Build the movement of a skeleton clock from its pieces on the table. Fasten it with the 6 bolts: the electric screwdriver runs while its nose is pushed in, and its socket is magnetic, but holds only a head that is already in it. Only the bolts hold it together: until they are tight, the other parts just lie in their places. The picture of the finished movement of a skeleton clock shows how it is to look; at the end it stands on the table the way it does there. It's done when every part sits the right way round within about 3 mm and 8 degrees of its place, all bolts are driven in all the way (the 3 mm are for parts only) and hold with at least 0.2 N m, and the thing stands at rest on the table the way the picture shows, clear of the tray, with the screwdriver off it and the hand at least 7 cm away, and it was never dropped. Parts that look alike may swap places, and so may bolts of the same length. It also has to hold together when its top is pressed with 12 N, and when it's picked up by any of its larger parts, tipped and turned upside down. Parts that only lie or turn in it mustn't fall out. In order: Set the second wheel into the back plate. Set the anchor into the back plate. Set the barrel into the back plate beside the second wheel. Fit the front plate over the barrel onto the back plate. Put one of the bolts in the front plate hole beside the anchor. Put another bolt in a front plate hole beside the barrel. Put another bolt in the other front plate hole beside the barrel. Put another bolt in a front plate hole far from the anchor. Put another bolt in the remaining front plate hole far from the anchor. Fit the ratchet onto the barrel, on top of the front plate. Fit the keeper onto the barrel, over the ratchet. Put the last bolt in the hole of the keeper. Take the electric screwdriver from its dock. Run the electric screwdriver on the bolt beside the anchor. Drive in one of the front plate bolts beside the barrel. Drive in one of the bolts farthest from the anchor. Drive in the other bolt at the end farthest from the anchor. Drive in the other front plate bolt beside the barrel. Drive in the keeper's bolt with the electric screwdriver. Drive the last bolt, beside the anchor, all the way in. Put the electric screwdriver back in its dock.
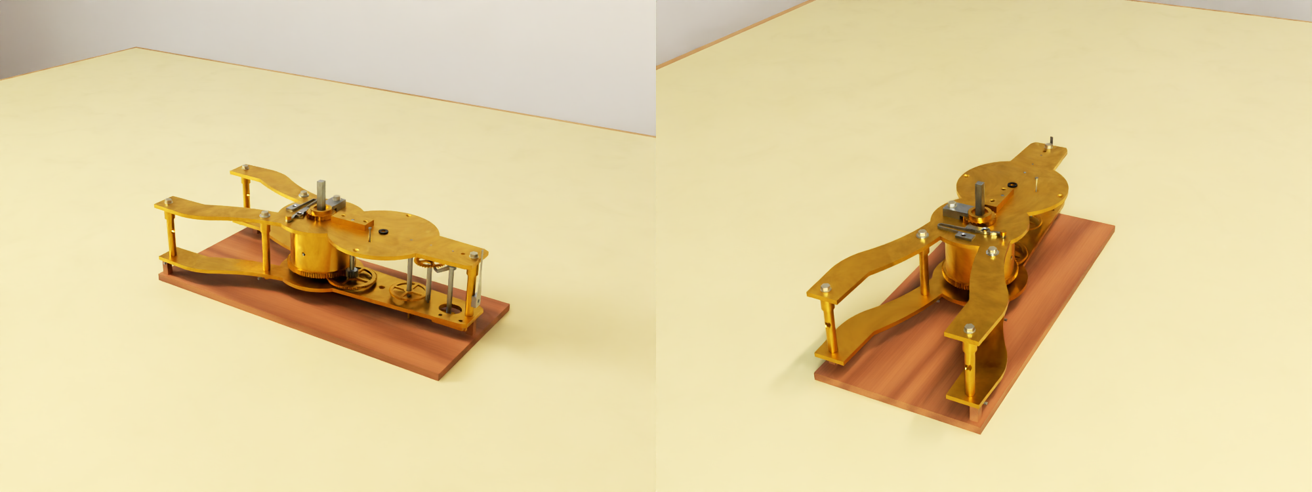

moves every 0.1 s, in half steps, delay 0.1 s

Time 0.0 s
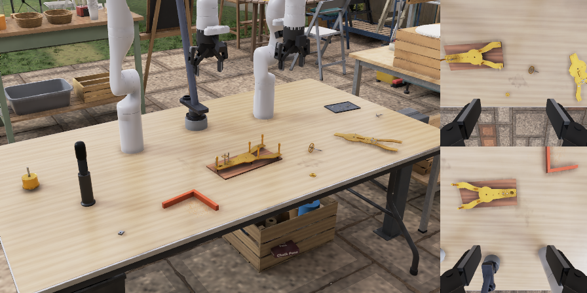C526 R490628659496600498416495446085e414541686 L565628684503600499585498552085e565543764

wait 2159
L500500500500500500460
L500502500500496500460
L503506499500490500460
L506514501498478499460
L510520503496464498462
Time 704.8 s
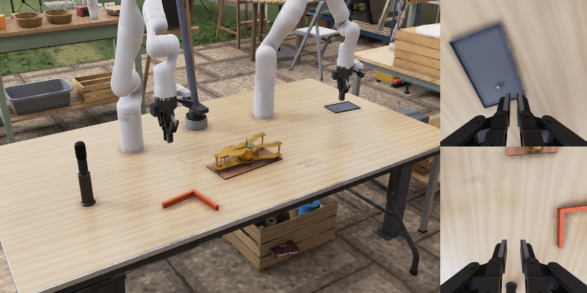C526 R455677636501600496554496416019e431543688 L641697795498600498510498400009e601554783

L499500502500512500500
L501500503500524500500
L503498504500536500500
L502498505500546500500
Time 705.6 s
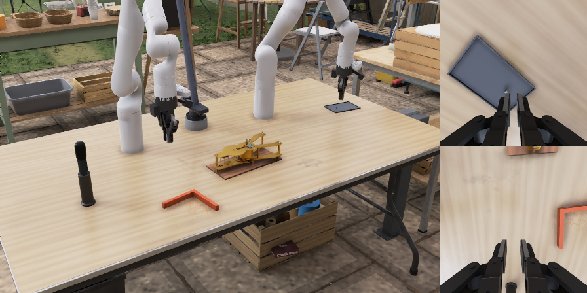C526 R455677636501600496554496416019e431543688 L641697799497600500452498412009e600554791

L500500509500552500500
L499500506500538500500
L500500504500524500500
L501500503499514502500
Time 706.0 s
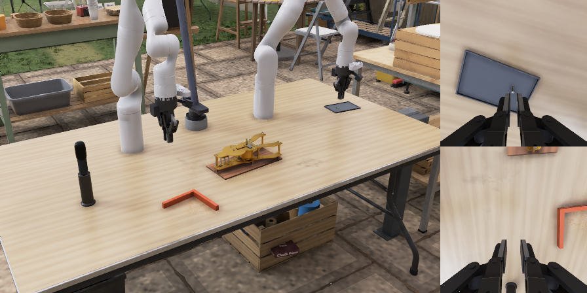C526 R455677636501600496554496416019e431543688 L641697801497600501429499429009e600554794

hold
hold
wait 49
L500504500
L500510500
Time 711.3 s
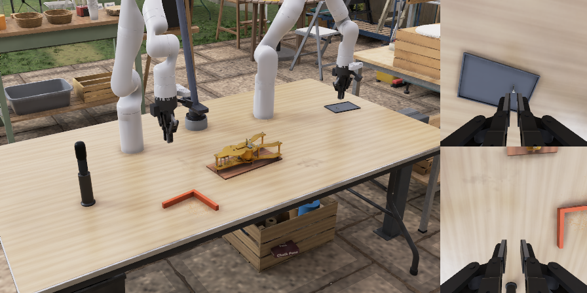C526 R455677636501600496554496416019e431543688 L642697801496600501426498432009e600554795

L497522501500498500500
L497534501501496498500
L496542500500496500500
L498538499500496500500
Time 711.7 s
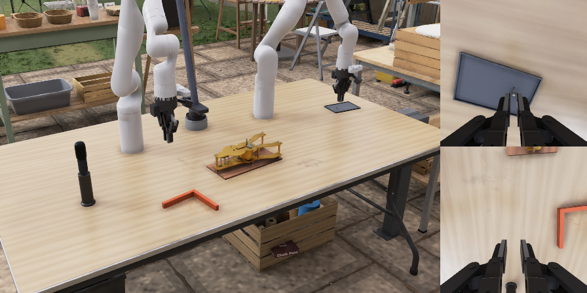C526 R455677636501600496554496416019e431543688 L641703801497600501428498431009e605557796

L500532500
L500524500
L499518502
L502514501
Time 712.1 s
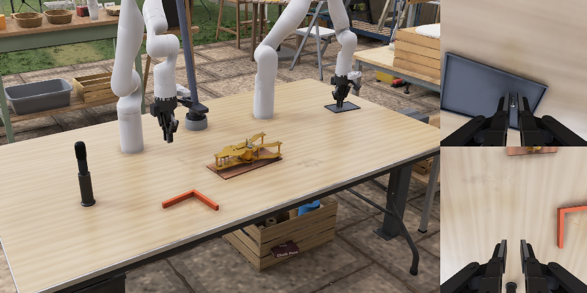C526 R455677636501600496554496416019e431543688 L641709801496600501429498430009e609560796

L502510501
L501504498
L501502498
hold
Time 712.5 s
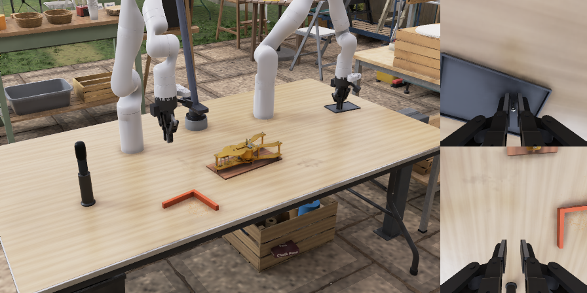C526 R455677636501600496554496416019e431543688 L641711801497600501429498430009e611561797

L501502498498498499495
hold
L500502500500500500493
hold
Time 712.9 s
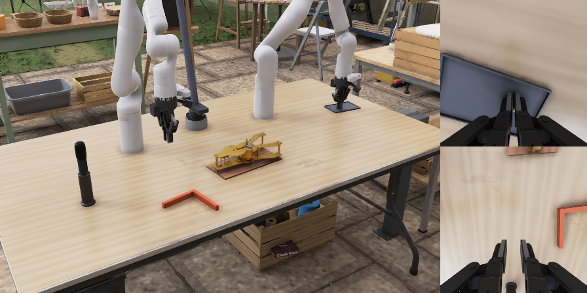C526 R455677636501600496554496416019e431543688 L641711801497600500429498429002e611561797

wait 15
R500500500500500500494
R509500505500496500500 L500498500
R517500511499488502500 L498492499
R532496526498474504505 L497480494502498501500
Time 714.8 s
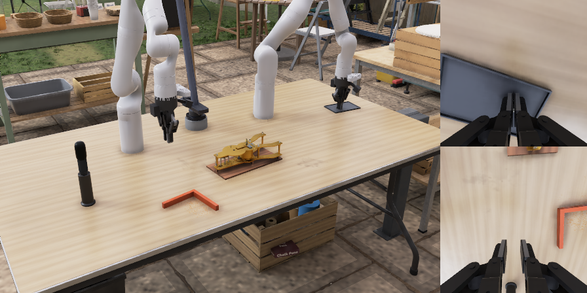C526 R456677636501600496556496417012e431543689 L641711801497600500429498430002e610561797

R546494537495462504500 L489470487504494502500
R560492549495450504500 L473466474507486508500
R569494558495444506500 L456468463511480513500
R569496558493444505500 L446474452514476516500
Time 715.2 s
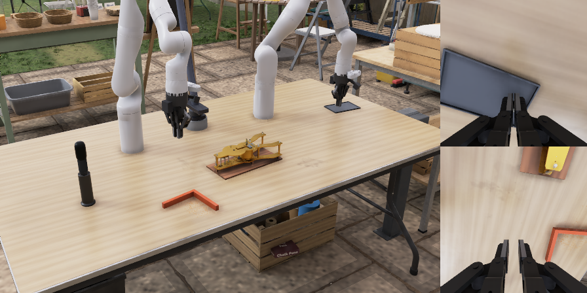C526 R463676644500600494575496434013e429543692 L638705798494600502433498426002e606557791

R562500555494448503500 L439480448515474519500
R561500552494450503500 L434482441516472522500
R565500557492446503500e516502522 L431478433515470524500
R571500562493444501500 L429474424513468527500
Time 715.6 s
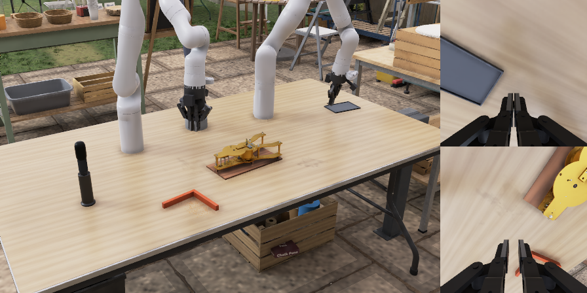C526 R478675658501599488596496473013e431543697 L624699785478597511451498413002e602555772

R576502567493442501500 L425474423512466529500
R579500569493440501500 L424476422511464531500
R578496566492438498500 L426476421508464531500
R576494562493440496500 L429476420506464532500e521518477
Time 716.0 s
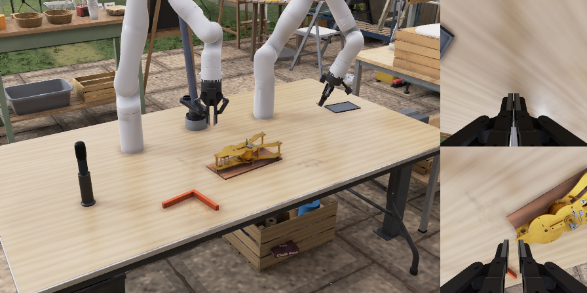C526 R493675671506598483598497517013e436544701 L609694768457590511475499403002e601557762

R577494560493440496500 L424478420503464533500
R575496559493440496500 L422480421501464532500
R574498557492440494500 L424480422499464531500
R572500556492440494500 L424478422497464532500
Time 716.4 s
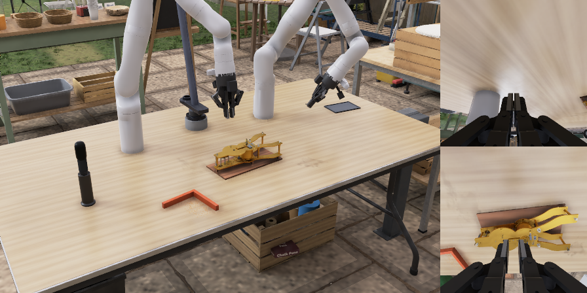C526 R508674683516597483581497559013e440546704 L594689751437578500500500400002e605560758

R575500559495440493500 L422478421494464533500
R578498563496440491500 L425480423493464530500
R574500566497440492500 L435480430492466528500
R576498567497440492500 L450480440492472523500
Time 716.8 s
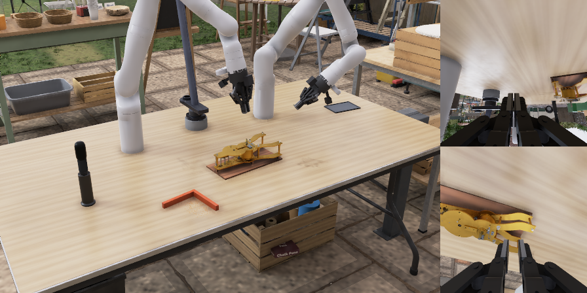C526 R524675695528595488547497588013e446548704 L578684735424562480525500403002e609563757

R573496563498442490500e531512475 L466484457494480515500
R571494562500442491500e535514455 L475490474495486509500
R576492558500442491500e542520436 L487496486497492505500
R577492556502444492500e550528429
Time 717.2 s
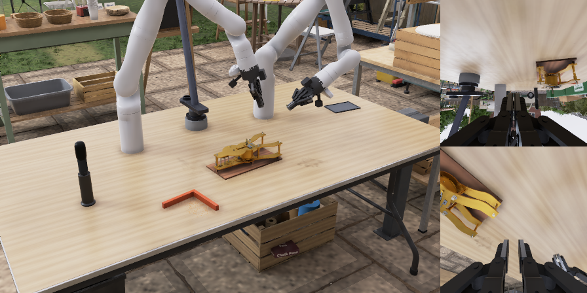C526 R540674708535594501504498600013e454551696 L571681727422553468538500407002e611564757

R572498556502448492500
R565506552504452493500
R549516544503464495500
R536518526503478495500
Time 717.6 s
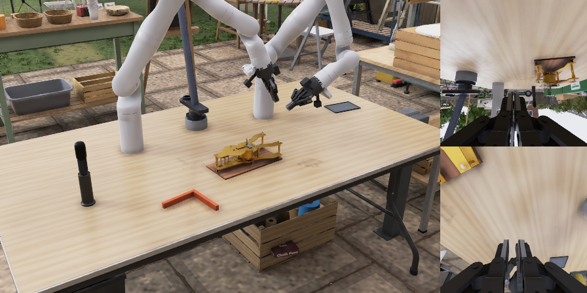C526 R555674719537592515467498594013e465558688 L571681727422553468538500408002e611564757

R522516518
R513514505503498499500
hold
R501502498500500500500
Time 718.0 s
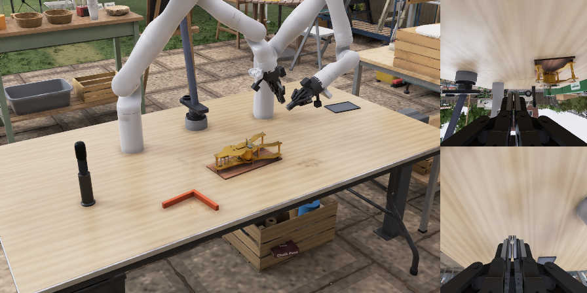C526 R560677723537591519460497592013e469561686 L572681727421553468538500408002e611565757

hold
hold
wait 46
R502502501
R504506500
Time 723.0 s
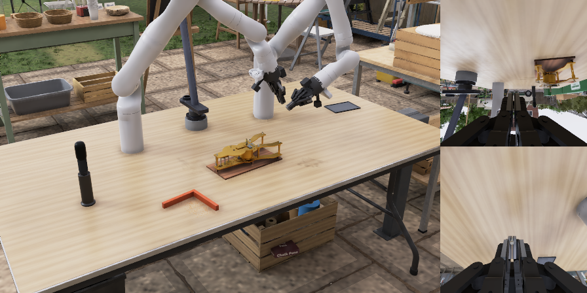C526 R560677722537591519461497592013e469561686 L572681727421553468538500408002e611565757

R507512499
R507518499
R508520502
R508518502
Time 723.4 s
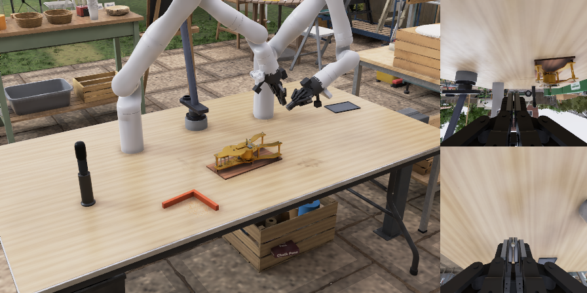C526 R561680722537591519461497592013e472563687 L572681727421553468538500408002e611565757

R506512501
R504508500
R504504502
hold
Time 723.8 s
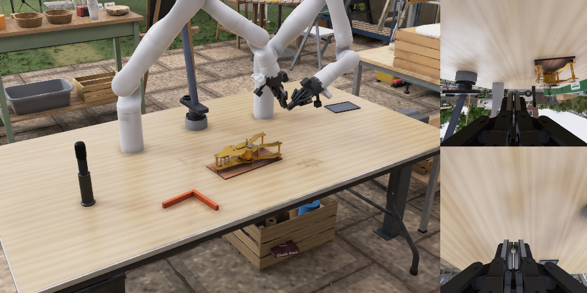C526 R563683723537591519460497592013e474564687 L572681727421553468538500408002e611565757

R500502500
hold
R500500500500498500487
hold
hold
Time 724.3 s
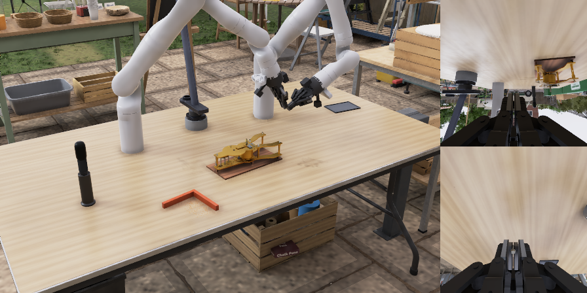C526 R563683723537591519460497591007e474564687 L571681727421553468538500407002e611564757

hold
hold
hold
R500500500
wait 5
L500500500500500500514
L500500500500500500504
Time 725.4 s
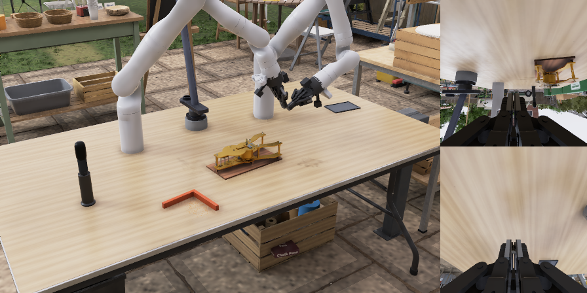C526 R563683723537591519460497591006e474564687 L572681727421553468538500407002e611564757

hold
hold
R498498499 L502498501
R498492499 L506494501
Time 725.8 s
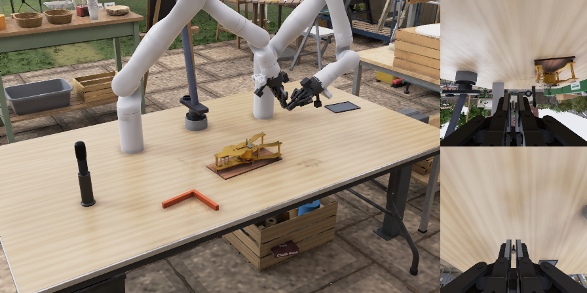C526 R563683723537591519460497591006e474564687 L572681727421553468538500407010e611564757

R493486492499504502500 L514490503501500498500
R485482481498510504500 L521484507502500496500
R472486463499522506500 L520482508504500488500
R460492438497534510500 L518484505507500479500
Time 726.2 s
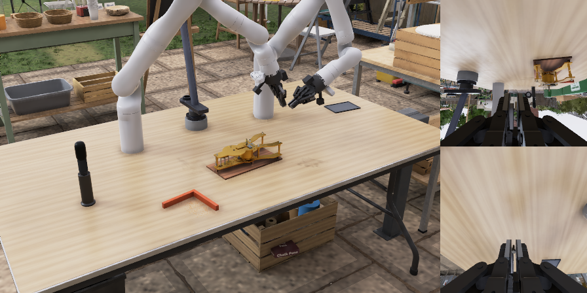C526 R559680719536592516468497595006e470561688 L575678728424557468538500408010e607561759

R452496419497546514500 L508488502512500468500
R444500408498554517500 L500492500518500457500
R446504413500552518500 L496494498520500454500
R455506427501546516500 L495496497516502456500
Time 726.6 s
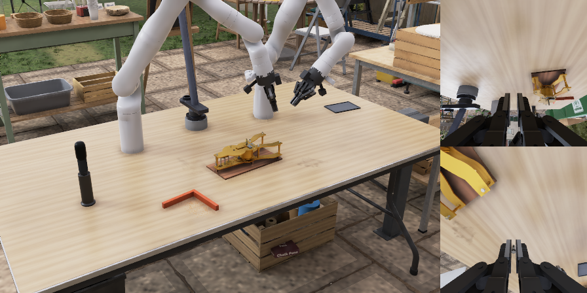C526 R547679701529596503504496600006e464557689 L575676728443578476538500408010e583548763

R463506438500540513500 L495496497513502462500
R468504445501536512500 L495496497513500466500
R470504450503532511500 L496496498511500470500
R472504454502528510500 L496496498512500472500
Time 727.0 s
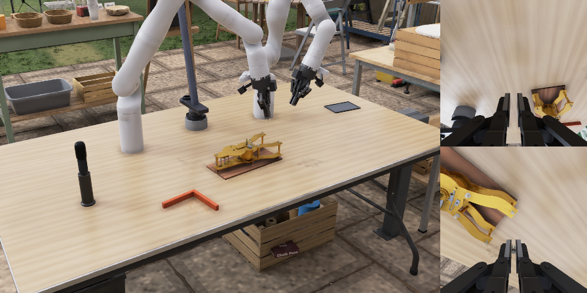C526 R540680691521598498529496596006e463556689 L574676727462591483538499407010e568543768

R474504455503528508500 L496496498511500474500
R475504458503528508500 L496498498508500475500
R470504453504530509500 L496498498508500477500
R470504453507530508500 L496496498509502478500
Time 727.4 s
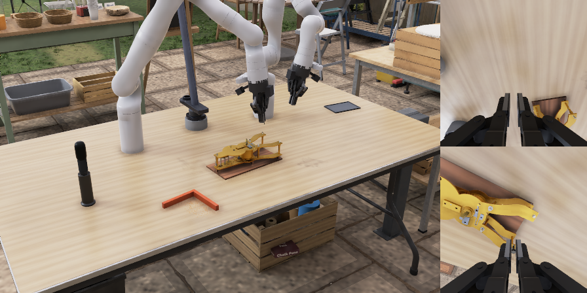C526 R534681681514599496551496586006e462556687 L572676727481598491538499407010e556541775

R469506448507532508500 L496496498509502478500
R465508446507534508500 L498498499508500480500e481498506
R459512440508538511500 L498498499507500483500
R460516438509538509500 L499498497505500487500
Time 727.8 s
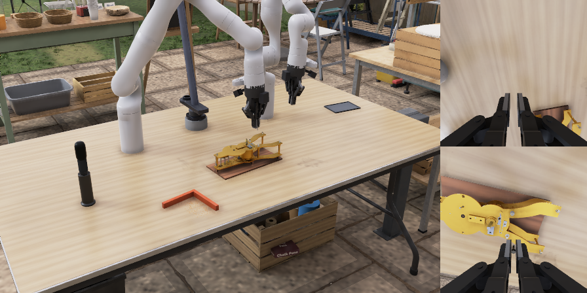C526 R526682670507600499571496570006e462557682 L572675727495600497537499407010e553541777

R471522456508528506500 L501498498
R483522476503516504500
R494520490
R500514496500502500500
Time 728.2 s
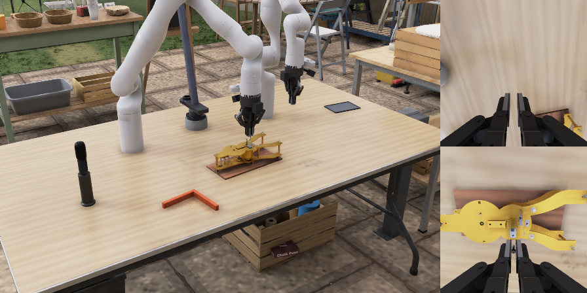C526 R522686664504600501581496559006e463558678 L572675726498600498537499407010e552541778

hold
hold
hold
hold
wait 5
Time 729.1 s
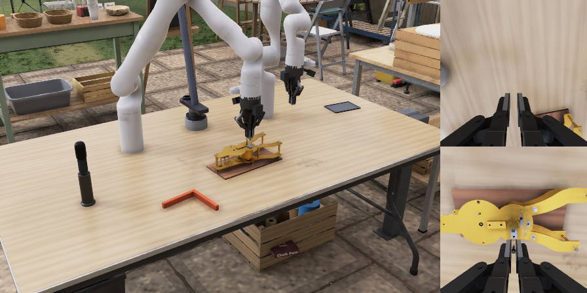C526 R522687664504600502581496559006e464559678 L572675726498600498537499407010e552541777

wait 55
R500502500
R500508500
R499516502
R501522503
R502522501
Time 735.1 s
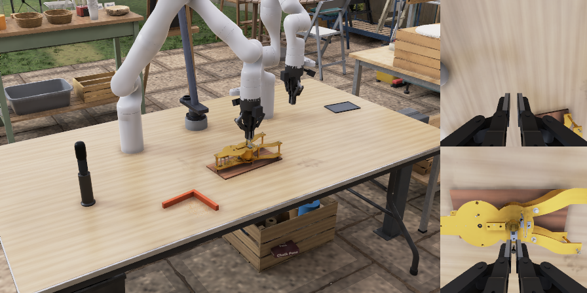C526 R522689664504600502581496558006e465559677 L572675726498600498537499407010e553541777

R499518502
R499512502
R500508500
R500506500
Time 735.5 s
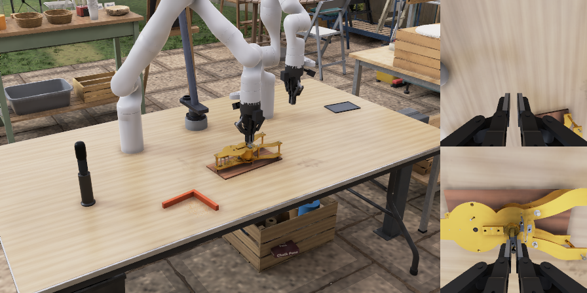C526 R523693664504600502581496559006e467561677 L572675726498600498537499407010e552541777

R500504500
R500504500
hold
R501504498
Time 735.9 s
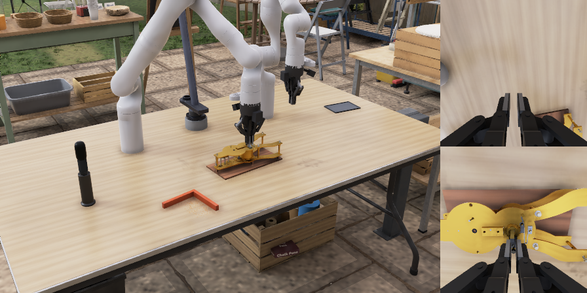C526 R523694664504600502581496559006e467561677 L572675726498600498537499407010e553541777

hold
hold
hold
hold
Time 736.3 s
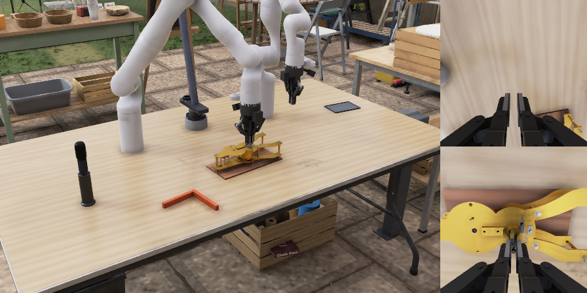C526 R523694664504600502581496559006e467561677 L572675726498600498537499407010e553541777

hold
hold
R500500500
R500498500
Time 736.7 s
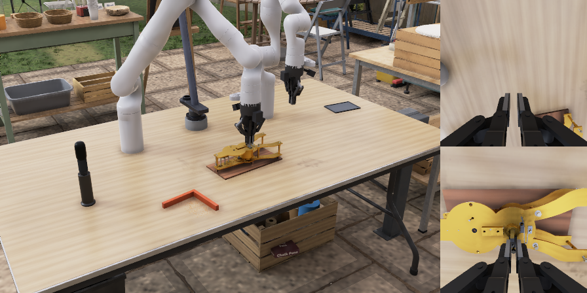C526 R523694664504600502581496559006e467561677 L572675726498600498537499407010e553541777

hold
R498498499
hold
R498502499
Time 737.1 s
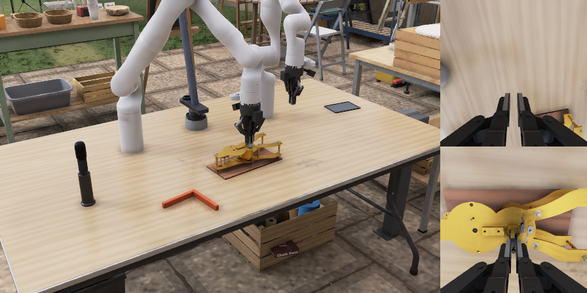C526 R522693664504600502581496559006e467561677 L572675726498600498537499407010e553541777

hold
R500504500
hold
R501502503
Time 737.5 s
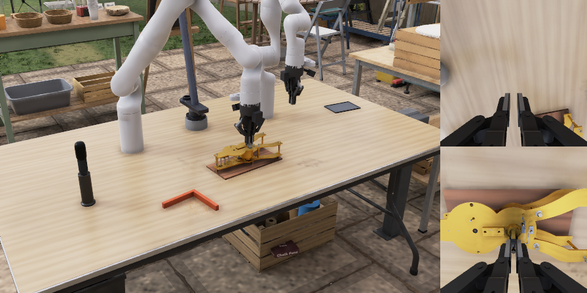C526 R522694664504600502581496559006e467561677 L572675726498600498537499407010e553541777

hold
hold
hold
hold
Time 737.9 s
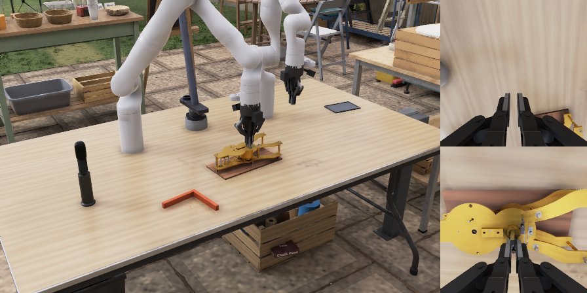C526 R522694664504600502581496559006e467561677 L572675726498600498537499407010e553541777

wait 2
R500502500
hold
R498504499
R498504499
R498506499
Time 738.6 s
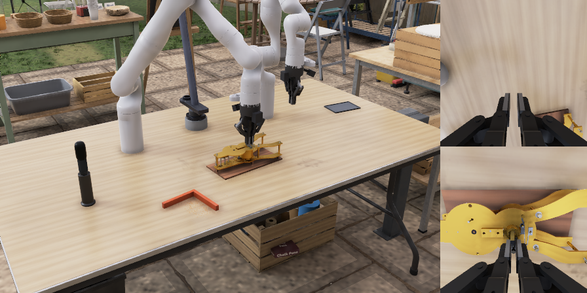C526 R522694664504600502581496559006e467561677 L572675726498600498537499407010e553541777

R500506500
R500506500
hold
hold
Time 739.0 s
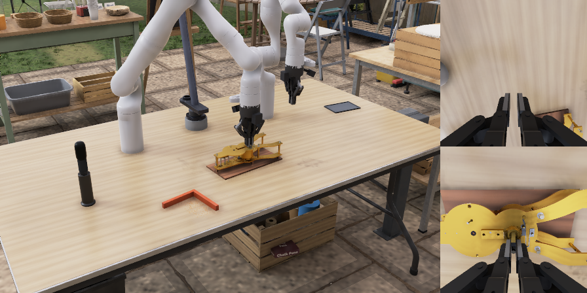C526 R522696664504600502581496558006e468562676 L572675726498600498537499407010e553541777

hold
hold
hold
hold
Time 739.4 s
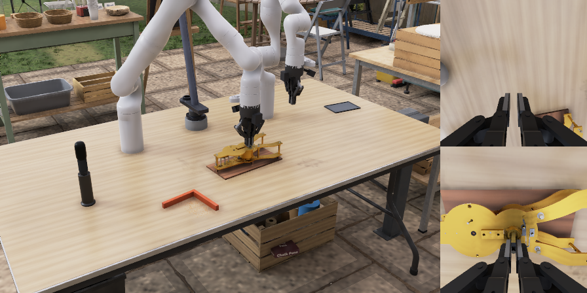C526 R522696664504600502581496558006e468562676 L572675726498600498537499407010e553541777

hold
hold
hold
hold
